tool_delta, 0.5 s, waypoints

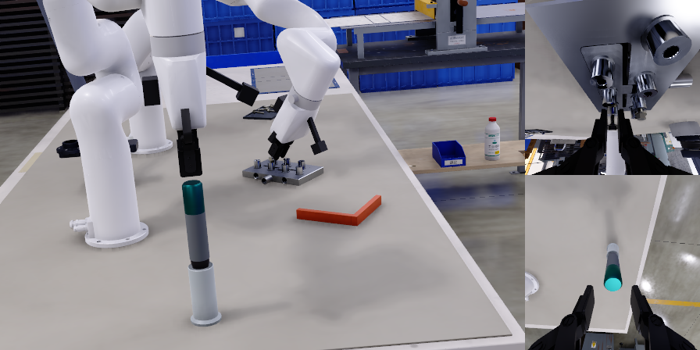R -131 323 1149, 0 100 0, 12 0 -99, 50. L 2 527 1884, -42 83 37, -68 -1 -74, 14. Camera 588, -2 30 95, 100 7 0

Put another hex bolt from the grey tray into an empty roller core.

R500500500 L503500504500500500486
